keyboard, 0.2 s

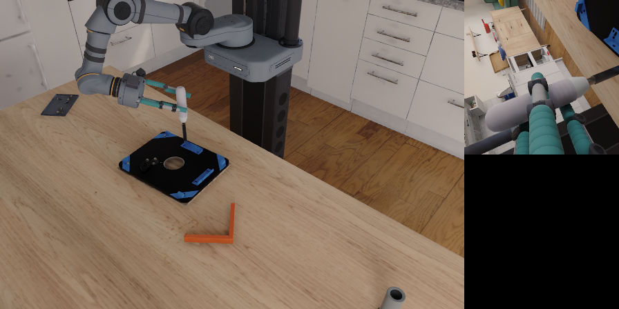R -157 713 1108, 96 28 -4, -26 83 -49, 45. Base. Camera 1651, 0 64 77, 100 0 0

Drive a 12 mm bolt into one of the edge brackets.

> a1 f2 x14
